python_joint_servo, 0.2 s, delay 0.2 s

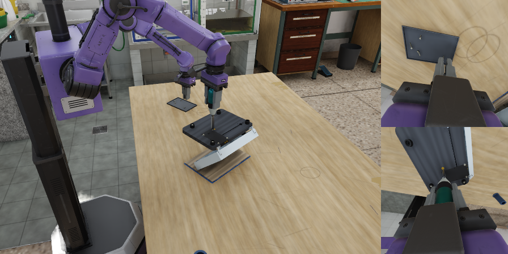R joints 156 11 -10 99 12 -68 -1, 494 -355 293, -4 1 -100, 17 -98 -2, 35. L joints 107 0 22 62 -12 -58 64, 606 129 70, 0 0 -100, 39 -92 0, 7. Torso joints 763. Base. Camera 7 -1210 827, 35 76 -55, 90 -43 -1
right.servo_j([2.721, 0.184, -0.176, 1.720, 0.214, -1.191, -0.022])
right.gripper.move(0.035)
left.servo_j([1.861, -0.007, 0.380, 1.077, -0.215, -1.008, 1.122])
left.gripper.move(0.007)
torso.move(0.763)
base.move(0.000, 0.000, 0.000)

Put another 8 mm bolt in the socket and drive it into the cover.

right.servo_j([2.716, 0.168, -0.171, 1.726, 0.212, -1.190, -0.012])
right.gripper.move(0.001)
left.servo_j([1.861, -0.007, 0.380, 1.076, -0.215, -1.009, 1.122])
left.gripper.move(0.009)
